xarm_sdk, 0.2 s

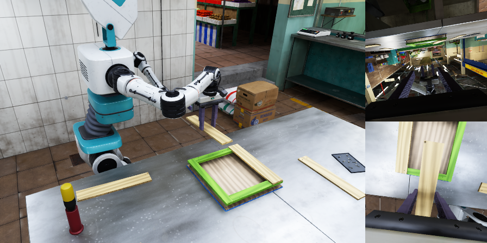R 390 -396 930, 0 0 -100, -100 0 0, 56. L 390 -164 918, 0 -100 1, 100 0 0, 76. Base. Camera -276 -1310 1555, 44 76 -47, 87 -49 2
right.set_servo_cartesian([390.0, -395.8, 929.8, 180.0, -0.1, -89.9])
right.set_gripper_position(373)
left.set_servo_cartesian([390.1, -163.9, 918.4, 30.0, 89.5, -60.2])
left.set_gripper_position(508)
base.move(0.0, 0.0, 0.0)

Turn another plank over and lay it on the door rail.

right.set_servo_cartesian([390.1, -395.8, 929.8, 180.0, 0.0, -89.9])
right.set_gripper_position(310)
left.set_servo_cartesian([389.9, -174.5, 916.3, 15.0, 89.2, -75.2])
base.move(0.2, 0.0, 0.0)
